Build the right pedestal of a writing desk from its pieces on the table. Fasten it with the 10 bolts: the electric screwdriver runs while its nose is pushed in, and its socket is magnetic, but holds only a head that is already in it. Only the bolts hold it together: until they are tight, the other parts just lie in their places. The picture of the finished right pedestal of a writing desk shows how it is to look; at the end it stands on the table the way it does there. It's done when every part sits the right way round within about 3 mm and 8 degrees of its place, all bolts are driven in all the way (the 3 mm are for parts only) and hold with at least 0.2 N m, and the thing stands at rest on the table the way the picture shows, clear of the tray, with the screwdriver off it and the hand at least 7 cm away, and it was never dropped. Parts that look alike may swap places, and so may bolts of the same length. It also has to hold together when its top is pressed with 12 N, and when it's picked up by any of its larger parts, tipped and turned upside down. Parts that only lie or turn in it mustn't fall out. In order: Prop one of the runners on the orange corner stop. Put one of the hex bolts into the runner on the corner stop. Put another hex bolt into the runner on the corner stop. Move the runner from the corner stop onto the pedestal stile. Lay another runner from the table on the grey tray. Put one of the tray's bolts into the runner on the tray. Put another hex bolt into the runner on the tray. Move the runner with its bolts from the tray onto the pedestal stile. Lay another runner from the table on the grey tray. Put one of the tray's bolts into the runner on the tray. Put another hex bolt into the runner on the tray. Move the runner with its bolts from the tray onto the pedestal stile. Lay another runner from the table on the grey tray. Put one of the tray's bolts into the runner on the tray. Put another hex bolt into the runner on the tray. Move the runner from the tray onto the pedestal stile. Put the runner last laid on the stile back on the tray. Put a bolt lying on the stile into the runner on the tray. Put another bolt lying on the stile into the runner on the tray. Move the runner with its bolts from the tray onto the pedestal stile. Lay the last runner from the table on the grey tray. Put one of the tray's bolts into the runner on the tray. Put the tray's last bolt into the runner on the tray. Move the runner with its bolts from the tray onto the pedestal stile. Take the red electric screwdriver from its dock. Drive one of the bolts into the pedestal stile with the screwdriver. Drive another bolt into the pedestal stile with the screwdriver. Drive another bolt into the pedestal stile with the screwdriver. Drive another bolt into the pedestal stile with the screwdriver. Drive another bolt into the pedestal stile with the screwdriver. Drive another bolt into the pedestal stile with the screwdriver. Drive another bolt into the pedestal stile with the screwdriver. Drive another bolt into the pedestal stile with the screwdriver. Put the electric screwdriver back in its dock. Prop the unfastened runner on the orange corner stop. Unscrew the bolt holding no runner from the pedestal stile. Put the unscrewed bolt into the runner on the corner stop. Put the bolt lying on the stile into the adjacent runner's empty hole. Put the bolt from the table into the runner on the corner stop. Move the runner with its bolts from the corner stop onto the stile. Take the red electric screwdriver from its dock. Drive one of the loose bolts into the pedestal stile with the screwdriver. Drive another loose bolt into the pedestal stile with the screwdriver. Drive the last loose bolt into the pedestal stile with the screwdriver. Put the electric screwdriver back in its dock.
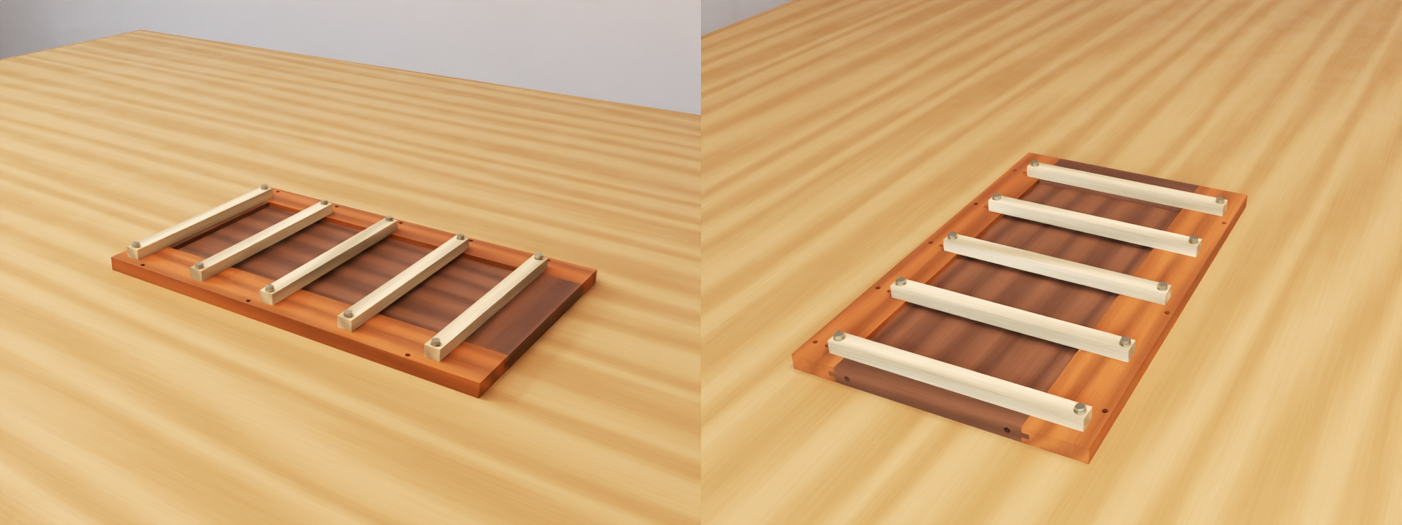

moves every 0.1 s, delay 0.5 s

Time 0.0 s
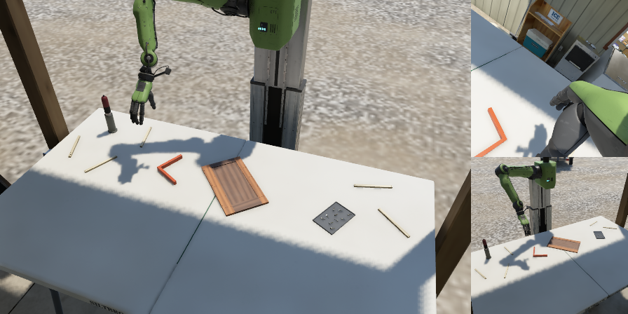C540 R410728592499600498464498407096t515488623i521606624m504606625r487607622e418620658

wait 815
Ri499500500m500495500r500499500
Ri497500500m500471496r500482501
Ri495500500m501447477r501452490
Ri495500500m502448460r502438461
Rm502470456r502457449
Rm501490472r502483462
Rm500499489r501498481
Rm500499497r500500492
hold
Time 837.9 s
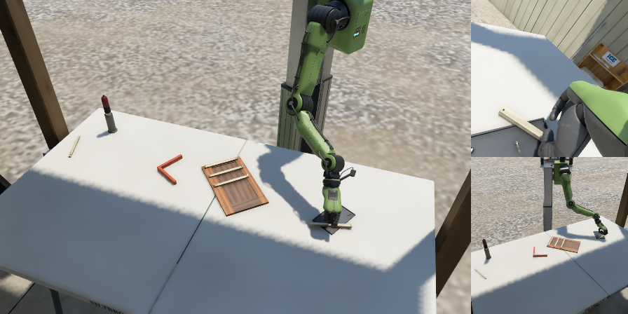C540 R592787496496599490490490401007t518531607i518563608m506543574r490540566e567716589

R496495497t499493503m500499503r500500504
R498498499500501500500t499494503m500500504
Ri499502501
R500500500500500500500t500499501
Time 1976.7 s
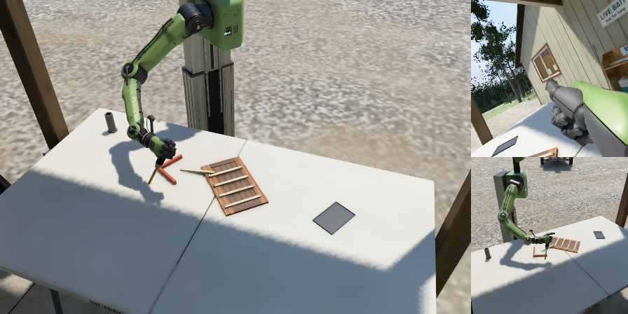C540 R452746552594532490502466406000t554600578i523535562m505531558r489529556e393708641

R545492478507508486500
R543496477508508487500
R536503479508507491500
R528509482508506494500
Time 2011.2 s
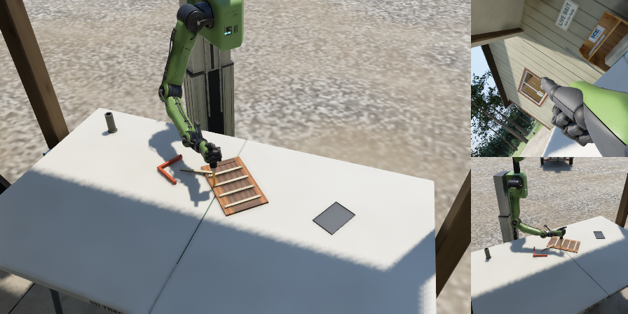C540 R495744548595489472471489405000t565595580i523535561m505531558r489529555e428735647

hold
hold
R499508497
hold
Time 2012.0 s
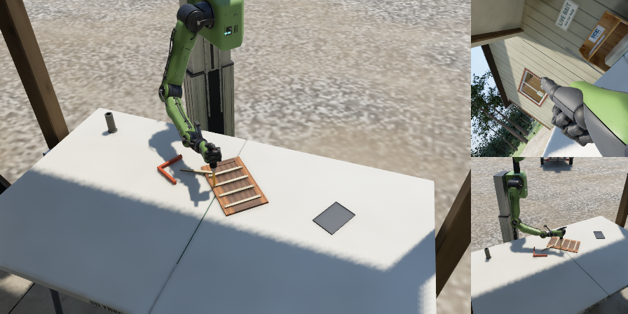C540 R495744548595489472471489405000t565595580i523535561m505531558r489529555e428735647

hold
hold
R500508498
R500508498501501499500
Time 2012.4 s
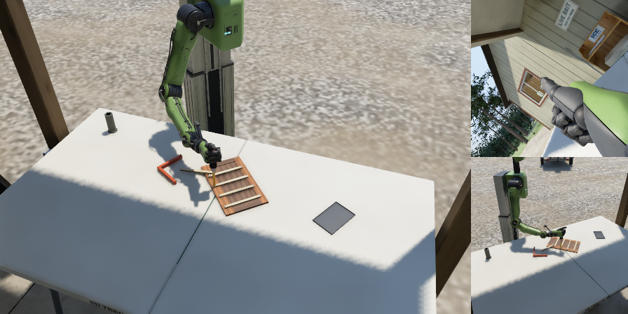C540 R495744548595488472471489405000t565595580i523535561m505531558r489529555e428735647

hold
hold
R499508498
hold
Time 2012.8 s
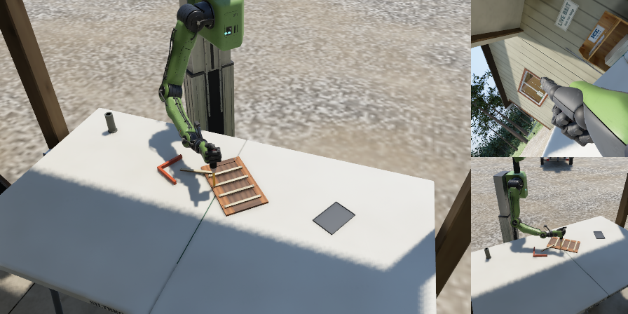C540 R495744548595488472471489405000t565595580i523535561m505531558r489529555e428735647

R499508497
hold
R499508498
R499508498
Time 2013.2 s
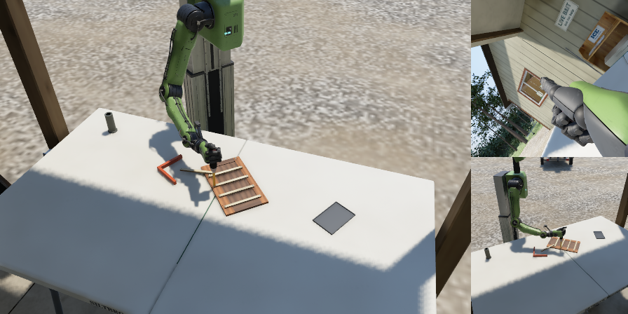C540 R495744548595489472471489405000t565595580i523535561m505531558r489529555e428735647

hold
hold
R499508498
hold
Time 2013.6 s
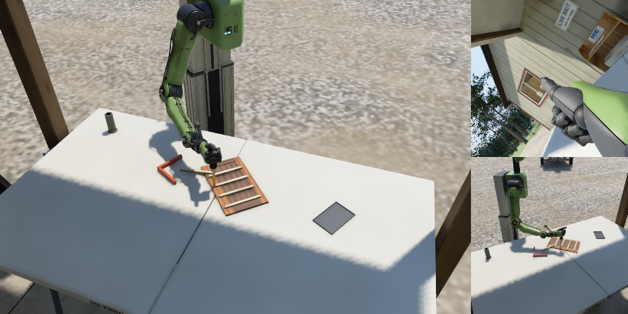C540 R495744547595489472471489405000t565595580i523535561m505531558r489529555e428735647

R499508498
hold
hold
hold
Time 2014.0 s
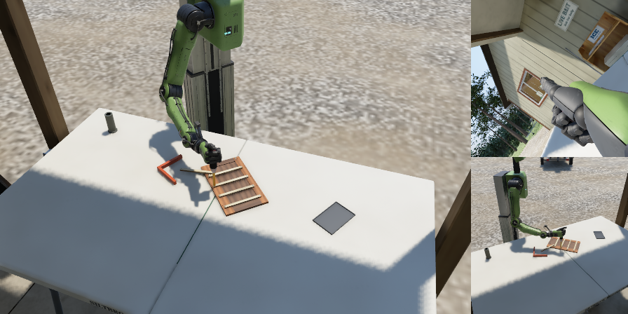C540 R495744547595489472470489405000t565595580i523535561m505531558r489529555e428736647

hold
hold
R500508497
hold
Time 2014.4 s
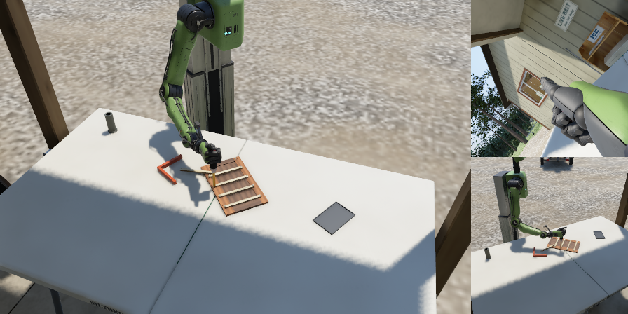C540 R495745547595489472470489405000t565595580i523535561m505531558r489529555e428736647

hold
hold
R499509498
hold
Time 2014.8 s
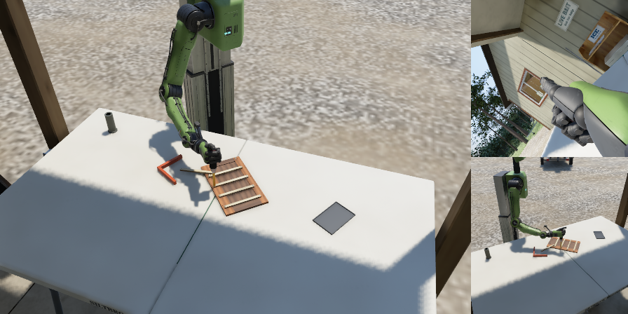C540 R495745548595489472471489405000t565595580i523535561m505531558r489529555e428736647

hold
hold
hold
hold
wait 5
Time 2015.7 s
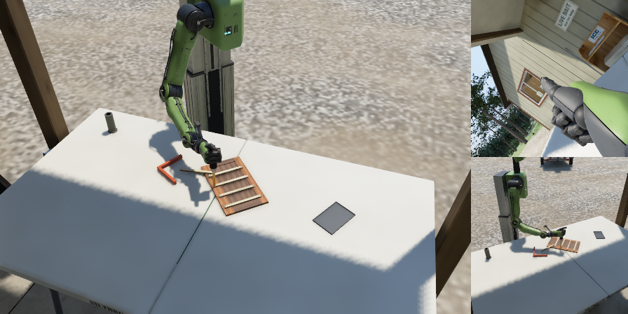C540 R495745547595489472470489405000t565595580i523535561m505531558r489529555e428736647

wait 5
R499508497
R498506495503500498500
R497503492504500497500
R496501490505501497500
R496501490506501497500
R497502490506501497500
R497503490505502498500
R496503490505502498500
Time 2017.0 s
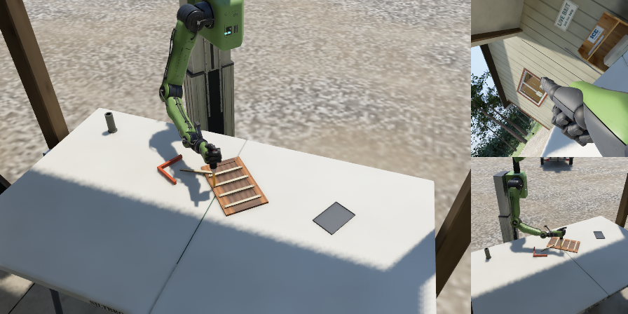C540 R495745547595489471470490405000t565595580i523535561m505531558r489529555e428735647

R496503491505502498500
R497503491506502498500
R497503490506502498500
R497503490505502498500
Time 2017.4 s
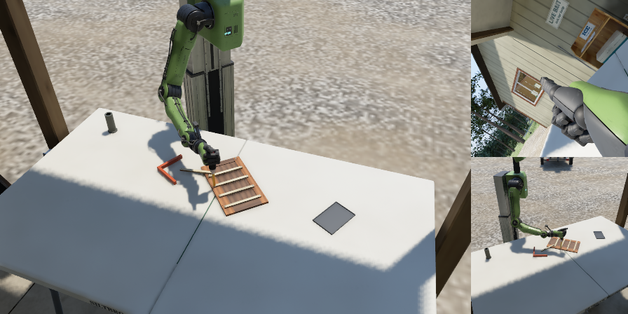C540 R493744543594488469469498405000t565595580i523535561m505531558r489529555e428735645

R497504490505503498500
R496504490505503499500
R496504491505503499500
R497504491505503498500
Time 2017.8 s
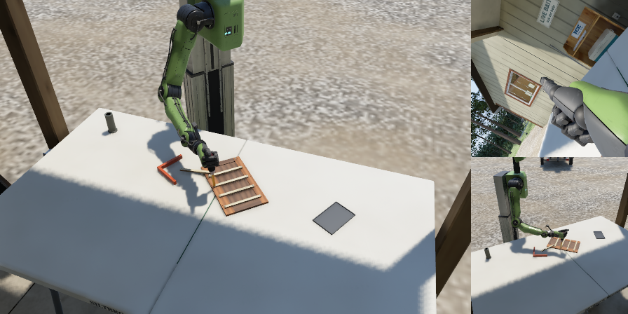C540 R492744539593488465466507406000t565595580i523535561m505531558r489529555e428734643

R497505491505503499500
R497505491505503499500
R497504492505503499500
R497505492505503499500
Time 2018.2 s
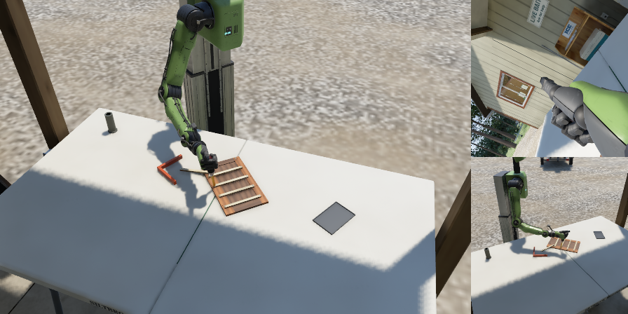C540 R491744536592489462463513408000t565595580i523535561m505531557r489529555e428733642

R497504491505503499500
R497505491505503499500
R497505492505503499500
R497505493505503499500
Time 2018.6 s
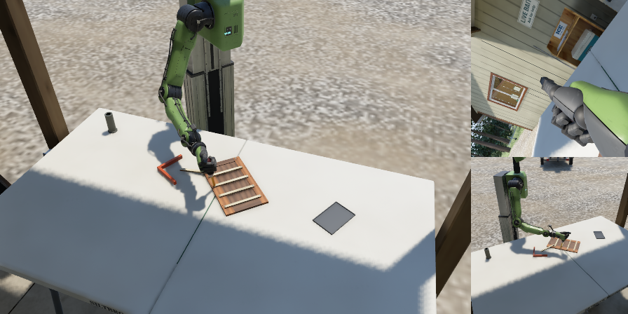C540 R489746532590490457459521411000t565595580i523535561m505531557r489529555e429733640

R497504493504503500500
R498502494503502500500
R499498497
R500494501500500500500
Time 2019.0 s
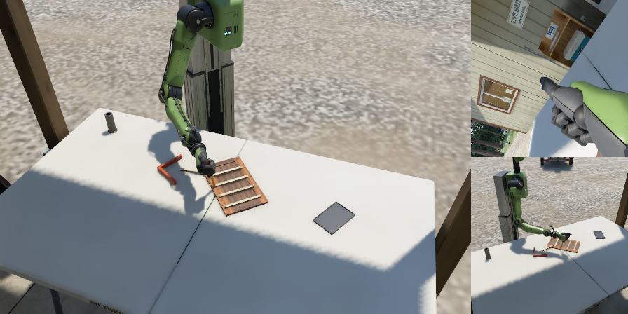C540 R488747528588492452456527414000t565595580i523535561m505531557r489529555e430733639

R502490504498498500500
R502492505498498500500
hold
hold
